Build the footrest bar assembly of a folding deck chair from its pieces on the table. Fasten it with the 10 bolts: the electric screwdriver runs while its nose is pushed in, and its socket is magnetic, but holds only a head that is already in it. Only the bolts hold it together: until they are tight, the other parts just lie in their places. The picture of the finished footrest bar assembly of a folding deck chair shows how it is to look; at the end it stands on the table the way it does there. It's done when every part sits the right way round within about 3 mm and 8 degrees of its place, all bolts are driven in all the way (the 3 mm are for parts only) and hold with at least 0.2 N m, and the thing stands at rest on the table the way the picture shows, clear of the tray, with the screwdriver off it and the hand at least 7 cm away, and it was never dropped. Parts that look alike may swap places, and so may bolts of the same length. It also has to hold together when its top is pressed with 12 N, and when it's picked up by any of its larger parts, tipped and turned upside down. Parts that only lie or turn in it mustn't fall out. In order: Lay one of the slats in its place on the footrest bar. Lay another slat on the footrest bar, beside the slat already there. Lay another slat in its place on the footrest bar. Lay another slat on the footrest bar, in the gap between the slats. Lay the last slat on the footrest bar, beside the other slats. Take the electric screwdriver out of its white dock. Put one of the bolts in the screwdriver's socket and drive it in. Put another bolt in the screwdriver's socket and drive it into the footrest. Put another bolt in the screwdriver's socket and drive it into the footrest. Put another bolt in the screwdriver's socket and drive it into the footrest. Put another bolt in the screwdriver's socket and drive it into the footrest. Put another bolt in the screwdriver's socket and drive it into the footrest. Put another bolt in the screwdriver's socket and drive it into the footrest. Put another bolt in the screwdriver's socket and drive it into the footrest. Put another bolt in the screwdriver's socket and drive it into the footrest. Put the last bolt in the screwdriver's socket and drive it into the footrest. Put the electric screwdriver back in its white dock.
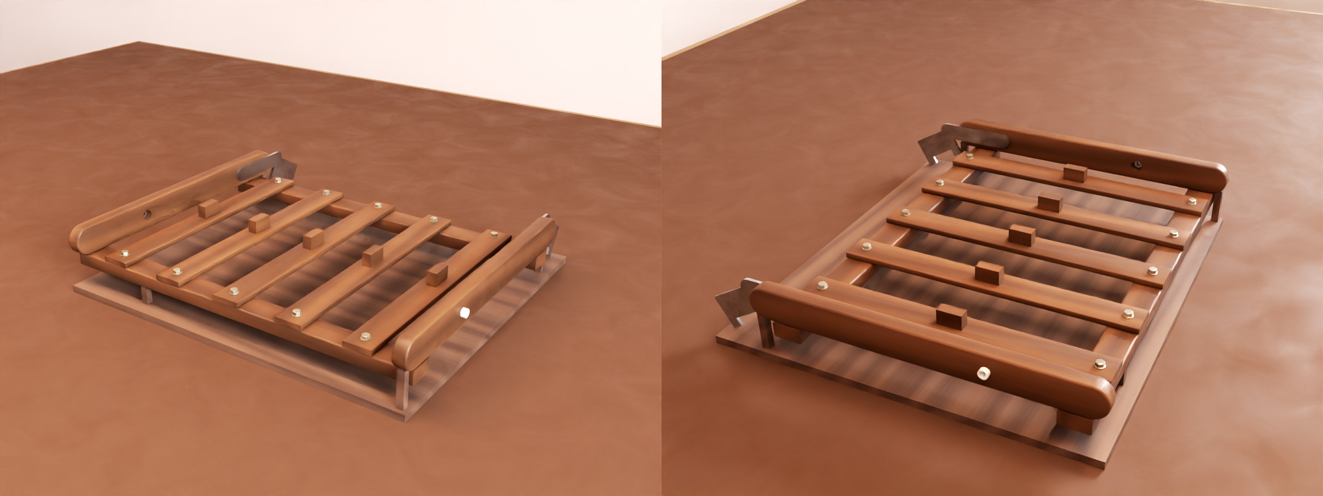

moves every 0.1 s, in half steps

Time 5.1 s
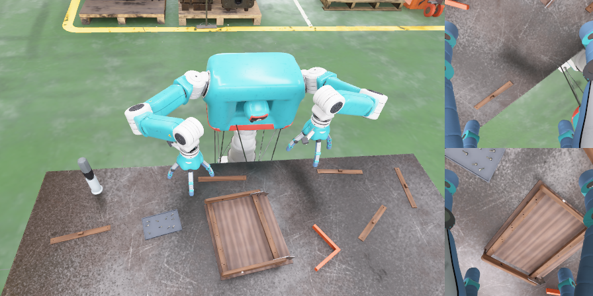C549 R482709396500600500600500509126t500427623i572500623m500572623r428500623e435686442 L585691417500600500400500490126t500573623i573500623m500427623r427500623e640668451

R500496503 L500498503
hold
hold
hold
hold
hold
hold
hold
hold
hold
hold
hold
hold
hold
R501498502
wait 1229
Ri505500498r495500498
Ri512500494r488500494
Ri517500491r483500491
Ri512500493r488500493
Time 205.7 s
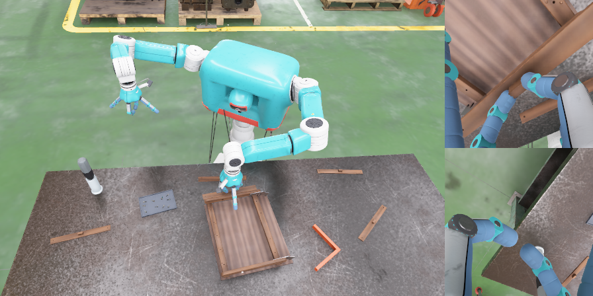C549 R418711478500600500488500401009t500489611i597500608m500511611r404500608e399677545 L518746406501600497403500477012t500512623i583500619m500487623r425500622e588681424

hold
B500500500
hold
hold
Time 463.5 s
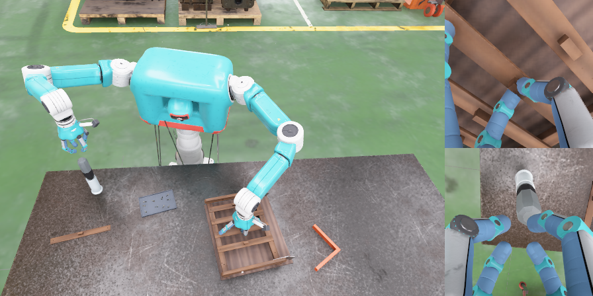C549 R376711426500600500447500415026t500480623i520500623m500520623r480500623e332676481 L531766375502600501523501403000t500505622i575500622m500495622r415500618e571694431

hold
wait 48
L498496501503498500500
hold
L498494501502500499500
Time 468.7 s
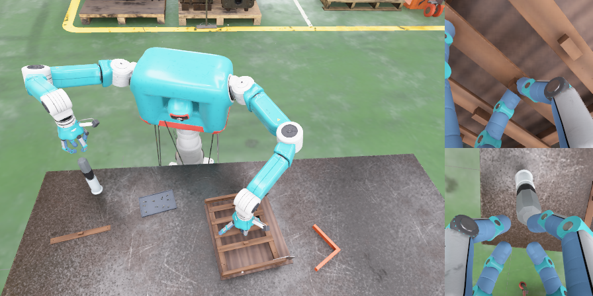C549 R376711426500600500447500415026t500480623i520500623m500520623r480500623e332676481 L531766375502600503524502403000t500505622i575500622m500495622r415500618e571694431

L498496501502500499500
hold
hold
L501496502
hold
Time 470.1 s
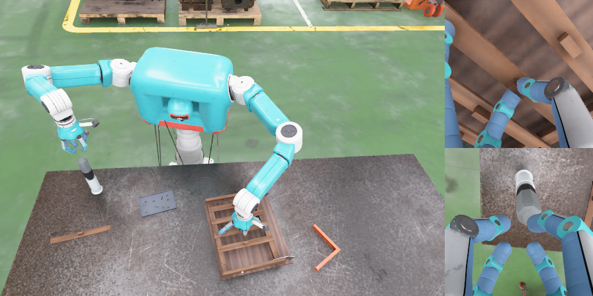C549 R376711426500600500447500415026t500480623i520500623m500520623r480500623e332676481 L531766375502600503524503403000t500505622i575500622m500495622r415500618e570694431

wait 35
Lm500517487
hold
hold
hold
hold
hold
hold
hold
Lm500517488
hold
hold
hold
hold
hold
hold
hold
hold
hold
hold
hold
hold
hold
hold
hold
hold
hold
hold
hold
hold
L501498502
L504500502
hold
L503498500501500502500
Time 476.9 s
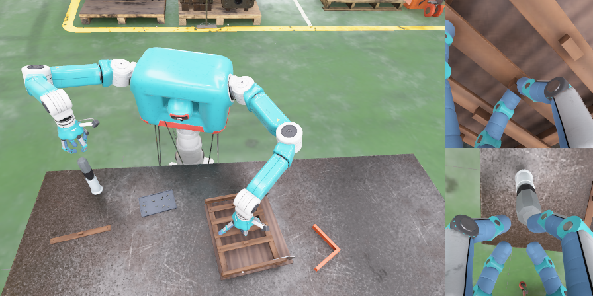C549 R376711426500600500447500415026t500480623i520500623m500520623r480500623e332676481 L531766375502600503524503403000t500505622i575500622m500495621r415500618e570694431

hold
hold
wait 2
L502498503
L502496506
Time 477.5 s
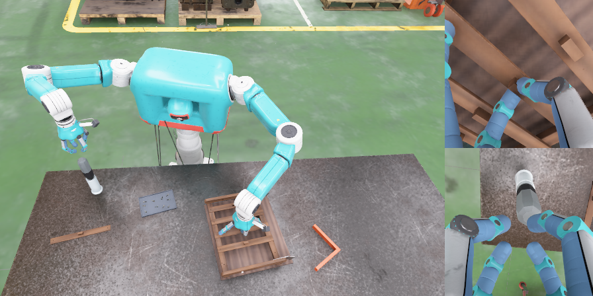C549 R376711426500600500447500415026t500480623i520500623m500520623r480500623e332676481 L531766375501600504524504403000t500505622i575500622m500495621r415500618e571695431

hold
hold
L501496502
hold
L501498502
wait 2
L503496500
hold
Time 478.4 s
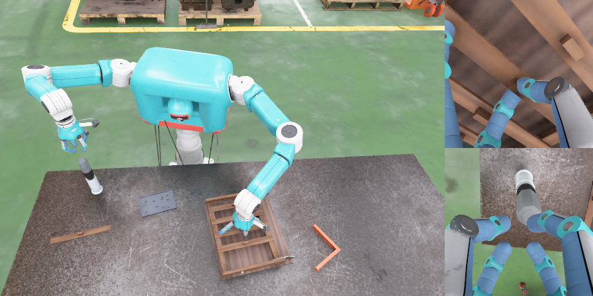C549 R376711426500600500447500415026t500480623i520500623m500520623r480500623e332676481 L531766375501600504524504403000t500506622i575500622m500495621r415500618e571695431

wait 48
Lm500516489
hold
hold
hold
hold
hold
hold
hold
hold
hold
hold
Lt500495497m500509495
Lt500501500m500501500
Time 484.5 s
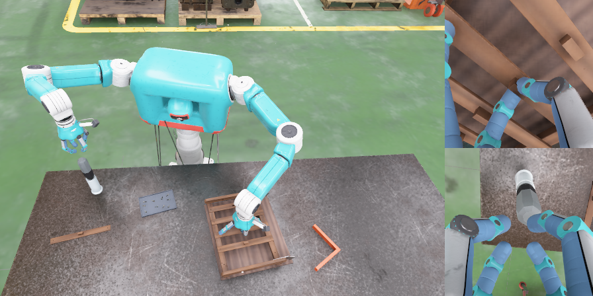C549 R376711426500600500447500415026t500480623i520500623m500520623r480500623e332676481 L531766375501600504524504403000t500506622i575500622m500495622r415500618e571695431

Lt500502500m500498500
Lt500503500m500497500
Lt500503500m500496500
Lt500506500i506500497m500493500r497500498
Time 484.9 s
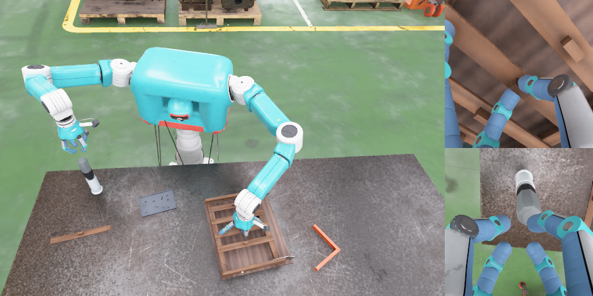C549 R376711426500600500447500415026t500480623i520500623m500520623r480500623e332676481 L531766375502600504524504403004t500509622i575500622m500492622r415500618e571695431

Li513500493m500493501r493500495
Lt500505501i514500492r493500494
Li513500491r495500496
Li510500493m500498501r497500497
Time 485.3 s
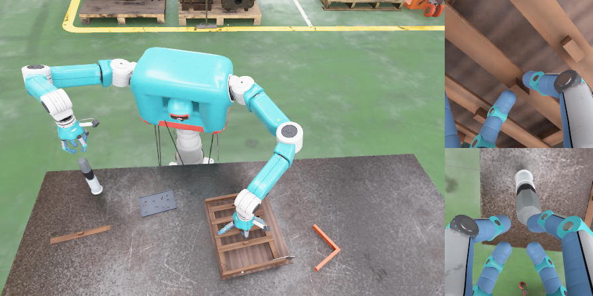C549 R376711426500600500447500415026t500480623i520500623m500520623r480500623e332676481 L531766375501600504524504403016t500515623i588500615m500486623r411500614e571695431

L498492501i507500495r496500497
L498484501i504500496
L498474501
L501464502i501500499r497500497
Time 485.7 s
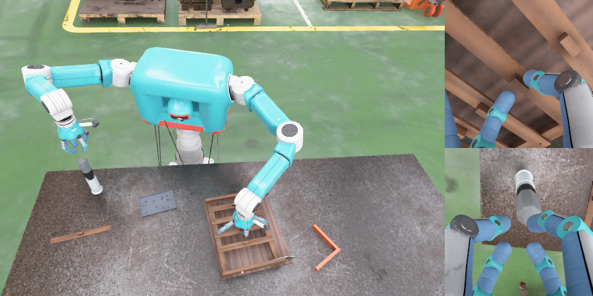C549 R376711426500600500447500415026t500480623i520500623m500520623r480500623e332676481 L531764375502600504524504403017t500515623i594500610m500485623r408500612e571693431

L501462502i503500497r497500497
L501468502i503500497r497500497
L498478501i503500497
Lr497500497
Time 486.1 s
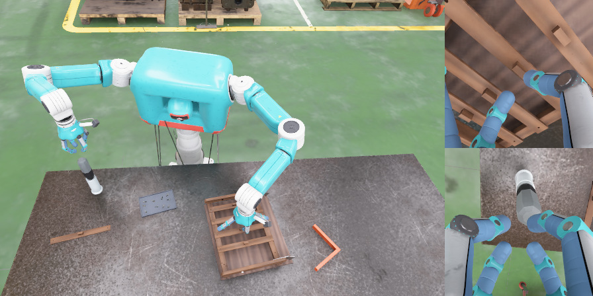C549 R376711426500600500447500415026t500480623i520500623m500520623r480500623e332676481 L531757375501600504524503403017t500515623i594500611m500485623r408500612e571690431

hold
hold
hold
hold
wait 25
